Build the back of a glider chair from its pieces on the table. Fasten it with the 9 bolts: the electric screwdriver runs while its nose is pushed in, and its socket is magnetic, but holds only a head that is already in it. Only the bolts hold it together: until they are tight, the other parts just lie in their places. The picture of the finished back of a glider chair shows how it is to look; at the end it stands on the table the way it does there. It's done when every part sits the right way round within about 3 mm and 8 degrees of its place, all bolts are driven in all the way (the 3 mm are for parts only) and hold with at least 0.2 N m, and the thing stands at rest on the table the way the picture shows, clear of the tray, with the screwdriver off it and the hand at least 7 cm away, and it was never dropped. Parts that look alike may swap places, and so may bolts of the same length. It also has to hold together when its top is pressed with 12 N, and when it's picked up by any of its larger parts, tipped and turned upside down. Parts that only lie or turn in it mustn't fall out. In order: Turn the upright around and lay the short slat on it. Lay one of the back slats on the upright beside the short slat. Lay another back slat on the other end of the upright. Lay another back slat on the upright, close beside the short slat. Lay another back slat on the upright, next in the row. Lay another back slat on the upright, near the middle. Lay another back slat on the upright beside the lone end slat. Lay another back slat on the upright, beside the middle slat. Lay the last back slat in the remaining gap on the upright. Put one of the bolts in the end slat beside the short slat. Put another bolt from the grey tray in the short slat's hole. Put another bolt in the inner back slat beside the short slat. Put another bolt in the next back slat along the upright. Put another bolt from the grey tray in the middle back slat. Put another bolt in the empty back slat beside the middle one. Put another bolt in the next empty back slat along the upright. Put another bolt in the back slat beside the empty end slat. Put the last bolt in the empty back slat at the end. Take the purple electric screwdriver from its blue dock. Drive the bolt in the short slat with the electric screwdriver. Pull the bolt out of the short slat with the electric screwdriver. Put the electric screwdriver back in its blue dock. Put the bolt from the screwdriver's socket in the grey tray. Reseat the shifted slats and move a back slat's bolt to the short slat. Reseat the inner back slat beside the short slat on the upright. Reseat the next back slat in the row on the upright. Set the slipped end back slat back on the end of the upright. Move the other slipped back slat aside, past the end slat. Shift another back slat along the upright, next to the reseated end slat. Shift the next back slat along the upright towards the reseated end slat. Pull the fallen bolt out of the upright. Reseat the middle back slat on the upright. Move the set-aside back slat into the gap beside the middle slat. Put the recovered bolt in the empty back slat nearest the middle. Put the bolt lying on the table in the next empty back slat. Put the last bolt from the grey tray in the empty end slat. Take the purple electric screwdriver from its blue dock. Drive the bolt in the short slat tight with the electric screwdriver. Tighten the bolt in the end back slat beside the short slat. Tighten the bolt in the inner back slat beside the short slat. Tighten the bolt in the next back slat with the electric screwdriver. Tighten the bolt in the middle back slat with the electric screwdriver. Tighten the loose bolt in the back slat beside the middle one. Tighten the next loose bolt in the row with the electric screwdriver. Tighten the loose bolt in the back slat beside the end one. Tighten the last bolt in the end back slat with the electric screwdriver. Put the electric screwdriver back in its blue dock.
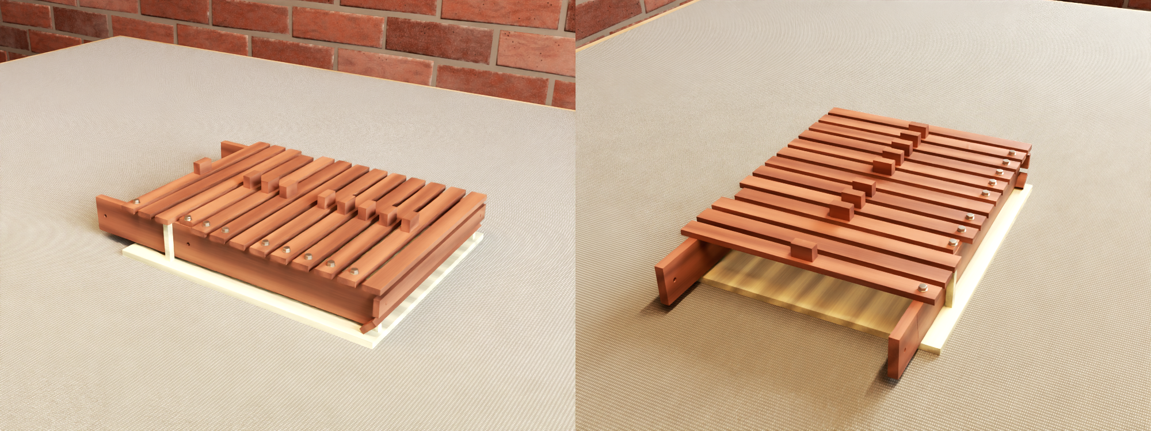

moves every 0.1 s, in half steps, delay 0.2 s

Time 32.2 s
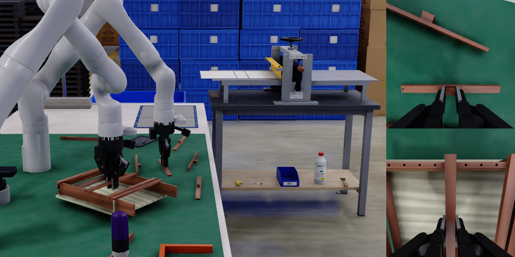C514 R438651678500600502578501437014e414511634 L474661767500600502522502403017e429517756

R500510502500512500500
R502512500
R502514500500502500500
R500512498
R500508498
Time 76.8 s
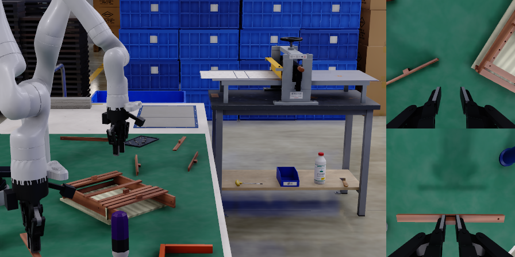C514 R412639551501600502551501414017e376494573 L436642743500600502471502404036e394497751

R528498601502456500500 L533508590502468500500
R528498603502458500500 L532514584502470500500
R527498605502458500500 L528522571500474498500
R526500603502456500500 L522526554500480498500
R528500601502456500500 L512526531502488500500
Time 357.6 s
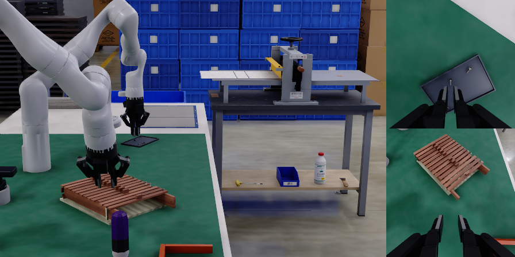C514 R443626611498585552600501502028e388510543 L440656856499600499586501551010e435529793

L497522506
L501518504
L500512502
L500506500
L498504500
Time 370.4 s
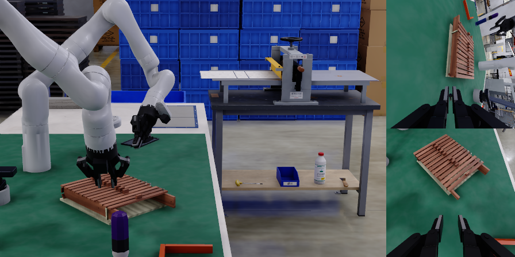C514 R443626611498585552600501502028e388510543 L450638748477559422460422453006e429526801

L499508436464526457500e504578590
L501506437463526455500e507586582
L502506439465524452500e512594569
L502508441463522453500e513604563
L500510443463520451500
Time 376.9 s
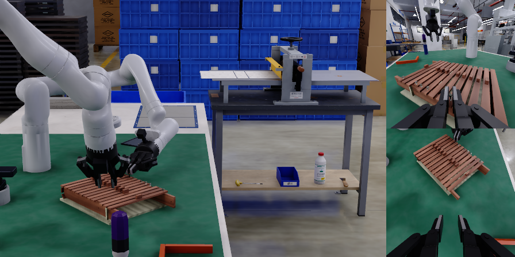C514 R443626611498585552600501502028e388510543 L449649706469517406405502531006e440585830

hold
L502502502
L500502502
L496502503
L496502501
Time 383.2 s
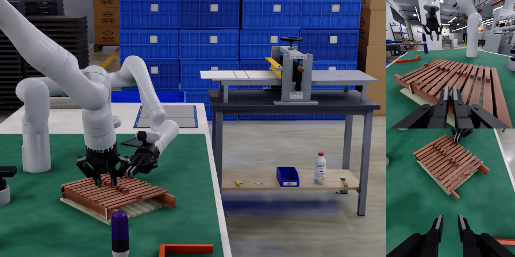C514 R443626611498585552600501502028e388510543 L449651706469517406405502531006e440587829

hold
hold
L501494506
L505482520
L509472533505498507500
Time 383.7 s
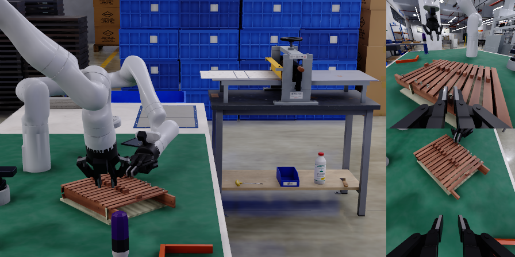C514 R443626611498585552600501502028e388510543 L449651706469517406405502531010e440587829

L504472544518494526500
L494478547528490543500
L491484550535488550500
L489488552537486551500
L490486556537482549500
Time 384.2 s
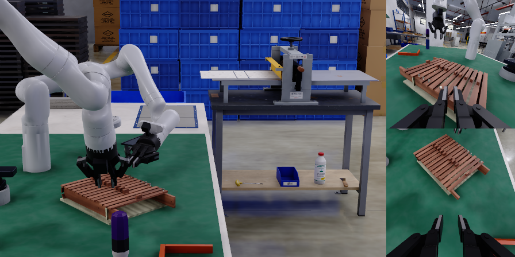C514 R443626611498585552600501502028e388510542 L450645715470523407405482526010e437573831

L488488562537480549503
L491488568537478549500
L494490572537476547496
L494490574537476545500
L495492577539474545500
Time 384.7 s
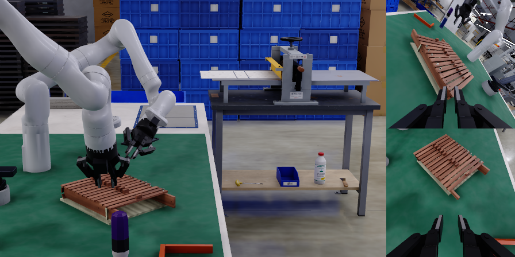C514 R443626611498585552600501502028e388510542 L447641731471540413423436496013e430548825

L495494583538470543500
L494496590538468541500
L491496598538466541500
L494498600538466539500
L498504603539464537500
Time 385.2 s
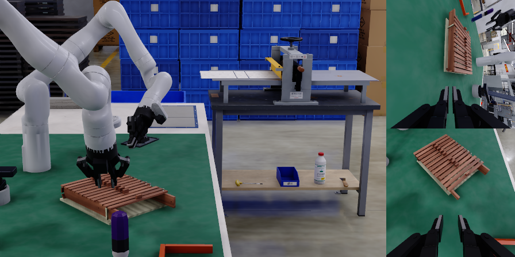C514 R443626611498585552600501502028e388510543 L446639750474556421457420458006e422530817

L500506605539462535500
L501510607539458531500
L503514609538456529500
L505516608538456527500
L505518608536456525500
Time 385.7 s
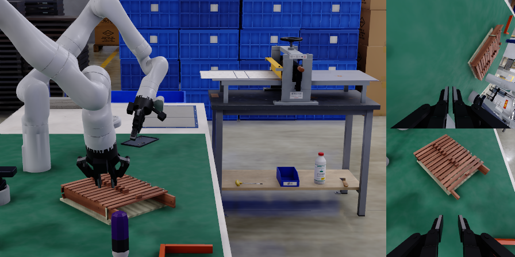C514 R443626611498585552600501502028e388510543 L445639781478574437511437423006e417521810

L501518609535454521500
L499520609535452519500
L501518609537452517500
L501520609534450515500
L501522611534448511500
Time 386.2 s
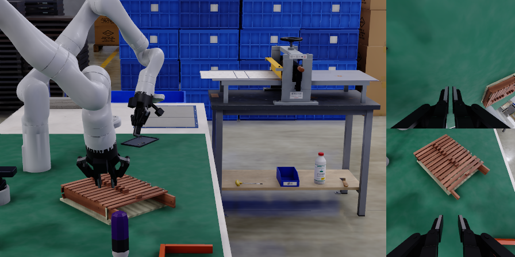C514 R443626611498585552600501502028e388510543 L445643807483587453552467421006e417519808

L498522613534446509500
L497520609533446506500
L498518605533446504500
L496516600533446502500e516506488
L496516587530450498500
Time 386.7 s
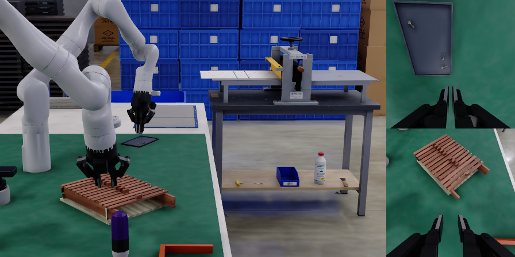C514 R443626611498585552600501502028e388510543 L445648839491597477590498456006e419521808

L494518574526456496500
L496520555518468496500
L498522533512482498500
L498520516506490499500
L502514502
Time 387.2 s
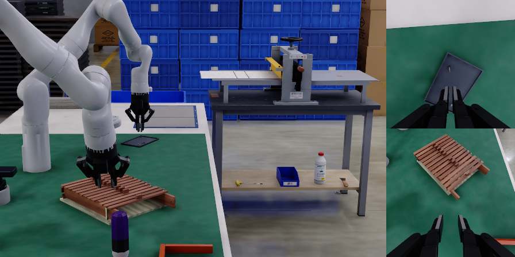C514 R443626611498585552600501502028e388510543 L444653861498600497600502497006e422523807

L500508500502500500500
hold
hold
hold
hold
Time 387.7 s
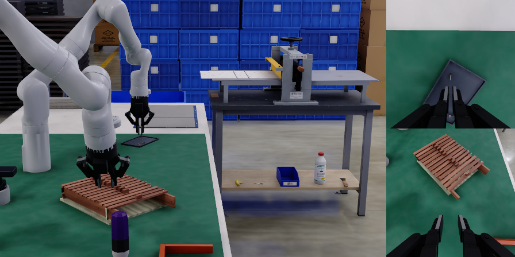C514 R443626611498585552600501502028e388510543 L444656863498600500600502502006e424525807

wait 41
L500502502
L499508506
L499516510
L499518510
L501518508
L501516506
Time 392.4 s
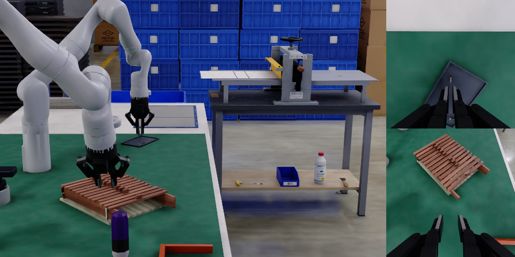C514 R443626611498585552600501502028e388510543 L444658864498600500600502502006e424526809

L498516502
L498510500
L498506500
L500504500
hold
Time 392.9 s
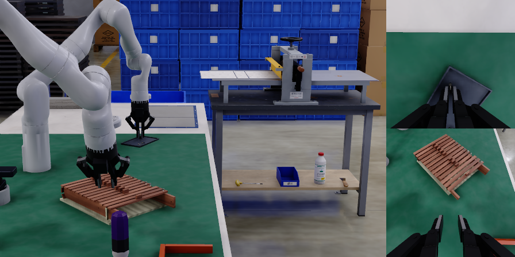C514 R443626611498585552600501502028e388510543 L444662866498600500600502502006e425529811

hold
L500502500500498500495
hold
L500502500500500500500
hold
L500502500
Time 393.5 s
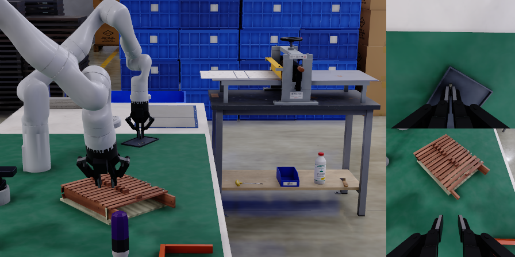C514 R443626611498585552600501502028e388510543 L444662866498600500600502503002e425529811

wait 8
L502494500
L502482498
L507482493
L512492488
L512510486
L507514493
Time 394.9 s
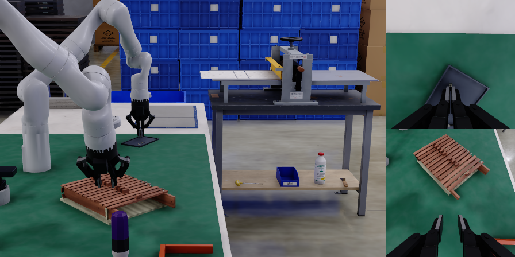C514 R443626611498585552600501502028e388510543 L445659865499600501600501502002e425527810

L500514498
L500508500500500500514
L500502502500500500505
hold
hold
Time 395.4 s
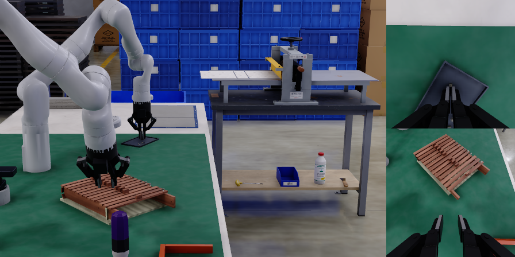C514 R443626611498585552600501502028e388510543 L446662863498600500600502502002e427529809

hold
L499500504
L498500512
L497500521
L499500522
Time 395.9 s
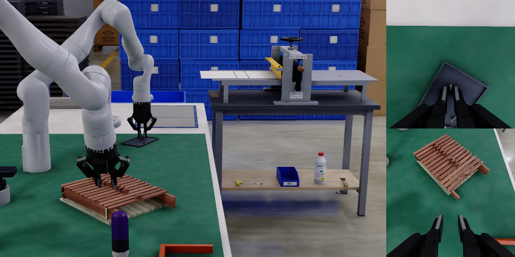C514 R443626611498585552600501502028e388510543 L446662864498600500600502502011e426529810

L500500518
L500500512
hold
L500502502
L502504500
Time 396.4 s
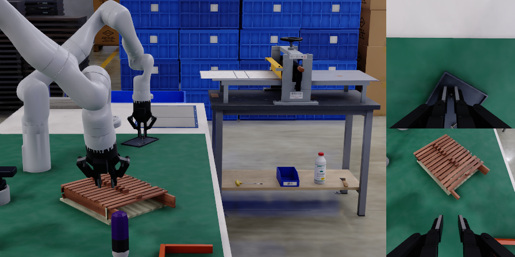C514 R443626611498585552600501502028e388510543 L446662868498600500600502502011e426531813

hold
L502502500500500500495
L500502498500500500495
L500502498500500500495
L500502498500500500492
hold
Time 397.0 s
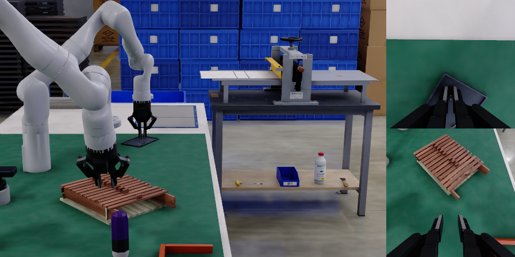C514 R443626611498585552600501502028e388510543 L446662869498600500600502502008e426531813

hold
L500500500
L500490500
L500478500
L500472500
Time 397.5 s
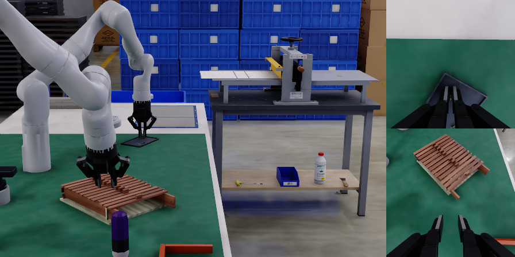C514 R443626611498585552600501502028e388510543 L446662868498600500600502502006e426531813

L500480500
L502486500
L502488502
hold
L500500500
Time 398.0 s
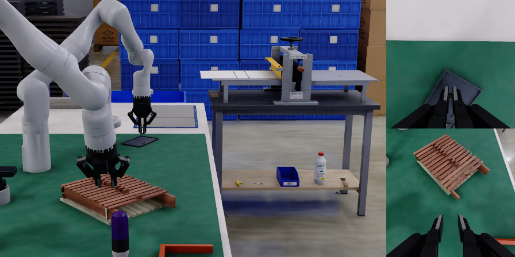C514 R443626611498585552600501502028e388510543 L446657868498600500600502502006e425528811

hold
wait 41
L500488498
L499468496500502500500
L509460475494518499500
L518472439484540498500
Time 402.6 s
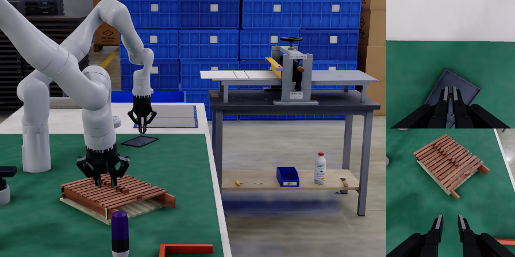C514 R443626611498585552600501502028e388510543 L446656868498600500600502502006e424528810

L522484410477554497500
L518484401475558495500
L516484395473560494500
L515484387473560492500
L515480387472558488500
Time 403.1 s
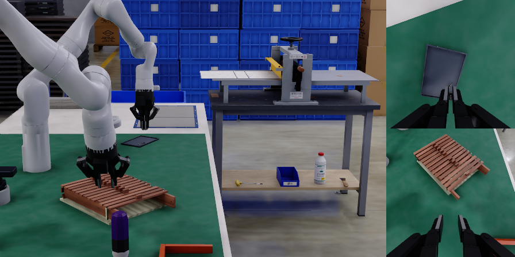C514 R443626611498585552600501502028e388510543 L450648851498599487594497467006e419522808

L513480389472556486500
L505482390471556484500
L503480391471554480500
L501478391471552478500
L501482389470550476500
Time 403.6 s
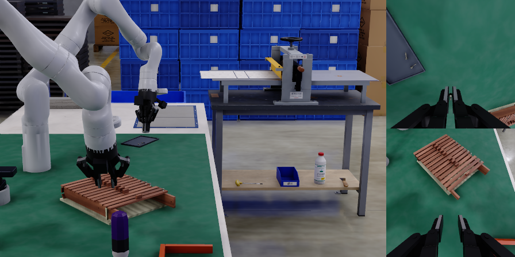C514 R443626611498585552600501502028e388510542 L453644824496594467566478429006e415518808

L501484389470550474500
L503486391470548472500e497506510
L503490389469548468500
L499490389469546466500
L495494394469544464500
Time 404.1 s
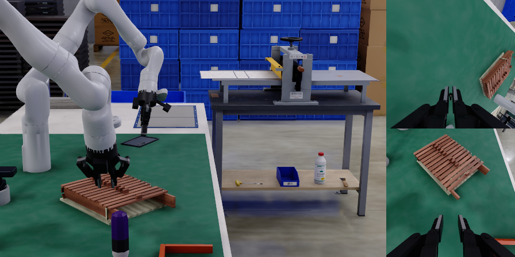C514 R443626611498585552600501502028e388510542 L453639792494583444513445417006e412517810

L496496398469540464500
L494500402471538464500
L491502406470536462500
L491506408470534460500
L490508411470532458500e506568572
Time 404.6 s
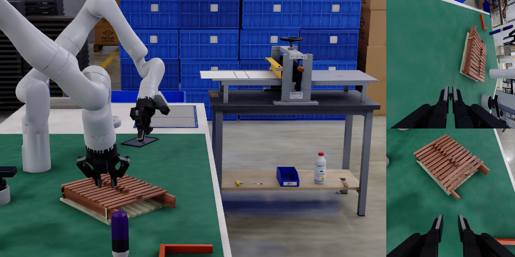C514 R443626611498585552600501502028e388510542 L452637764492567426461430440006e413522816

L490508413468530456500e497594597
L493508418467528454500e496616602
L493508418467526452500e506626586
L491510420467524448500
L485512423467524448500e516636554
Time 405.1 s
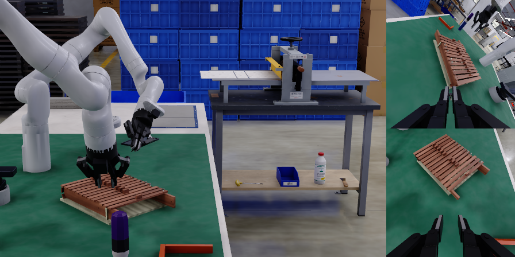C514 R443626611498585552600501502028e388510542 L450639742490550414425439474006e415542835

L488516429466520446500
L491518433467516448500
L489520437472512455500
L488522445479510467500
L491520461489506481500
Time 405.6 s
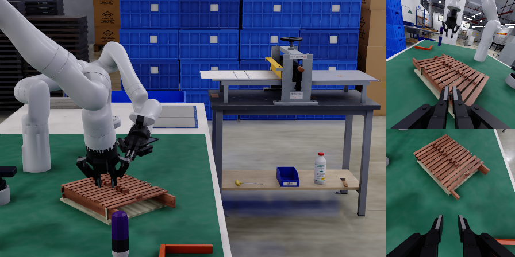C514 R443626611498585552600501502028e388510542 L447643720488525404402485509006e419579848

L497516476495502493500
L500510486500500498500
hold
L500502498
hold
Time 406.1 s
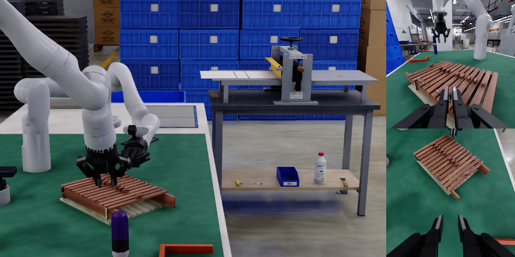C514 R443626611498585552600501502028e388510543 L445647711486516402401503515006e423596847

hold
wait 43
L500502500
L502506498
L502510498
L502508498
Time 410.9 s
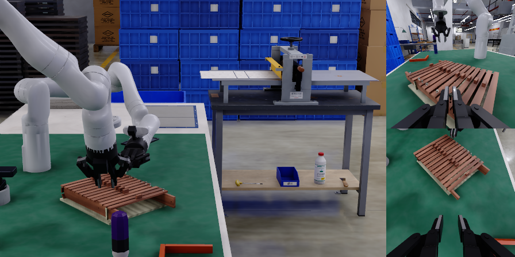C514 R443626611498585552600501502028e388510543 L445648710486517402401503514006e423596847

L502506500
L500506500
L500504500
hold
L502502502
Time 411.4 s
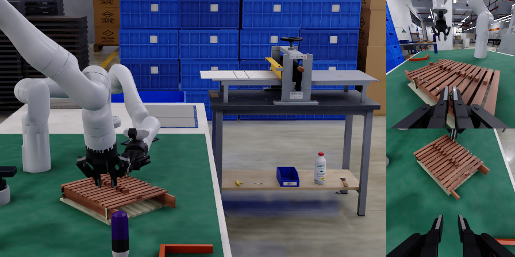C514 R443626611498585552600501502028e388510543 L445649710486517402401503514006e423597847

hold
hold
L500502502
L498502500
hold
L500502498
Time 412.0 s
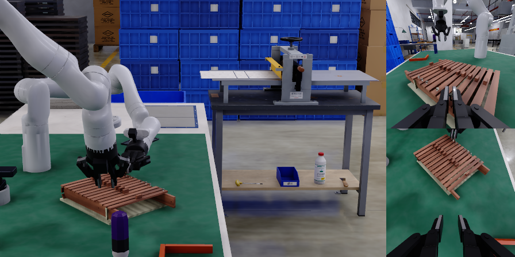C514 R443626611498585552600501502028e388510543 L445649710486517402401503514006e423598847

L500502498
L500500498
L502500500
L504500499
hold
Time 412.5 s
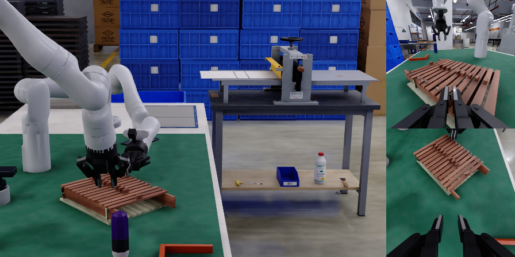C514 R443626611498585552600501502028e388510543 L445650710486517402401503514006e424598847

L500500502
L498502502
L498504500
L498506500
hold
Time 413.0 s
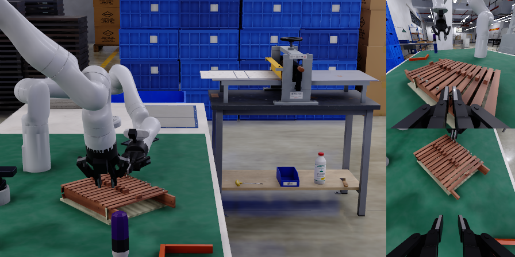C514 R443626611498585552600501502028e388510543 L445650710486517402401503514006e424598846

L500502500
hold
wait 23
L500500500500500500515
L500500500500500500504
hold
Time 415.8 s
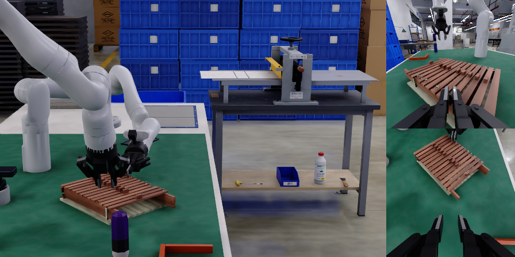C514 R443626611498585552600501502028e388510543 L445651710486517402401503514006e424598847

hold
hold
hold
L501496504
L502484516
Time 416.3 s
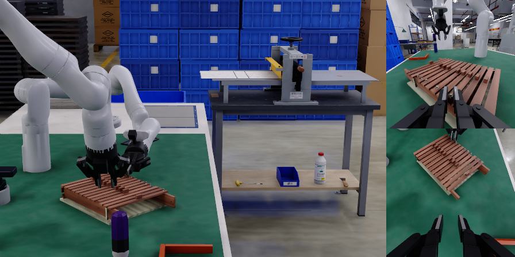C514 R443626611498585552600501502028e388510543 L445651710486517402401503514010e424598847

L516472528501494504500
L544462528504480516500e476450517
L570458523508464525500
L588458522509454533500
L591464528505450538500
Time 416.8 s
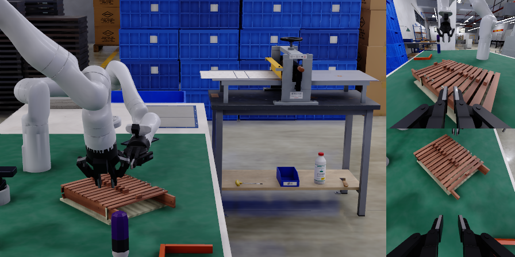C514 R443626611498585552600501502028e388510543 L449646714492518402400497508010e420592849

L590470538504448540500
L586476549504448540500
L583476559501446538500
L578478568499446538500
L571484575497446539500
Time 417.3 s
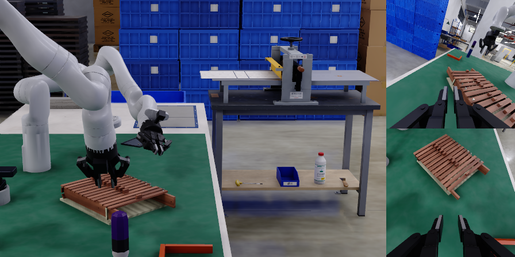C514 R443626611498585552600501502028e388510542 L470637721524526406411468469010e412578853

L564492580497446539500
L554496585495446537500
L547498592493446537500
L538502598491446536500
L532500599491446536500e459490514
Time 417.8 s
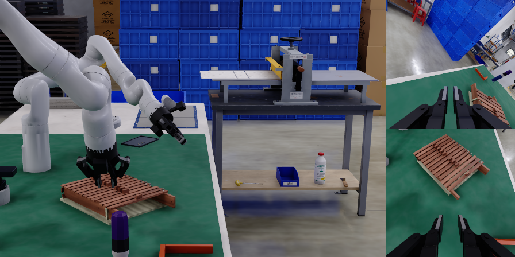C514 R443626611498585552600501502028e388510542 L491632742556540428457439433010e401569856

L525504606491446536500
L515504609489446534500
L508510614486444532500
L499514611486444532500e464476503
L489514611486444532500e466474501
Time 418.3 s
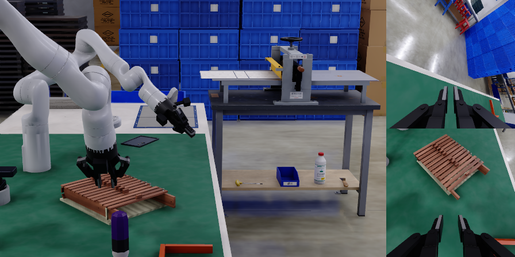C514 R443626611498585552600501502028e388510542 L498633770570556455515428433010e390562859

L480518606486446530500
L474522603486446530500e473468494
L469522599486444528500
L463522594484444529500e480466489
L458522591484444529500
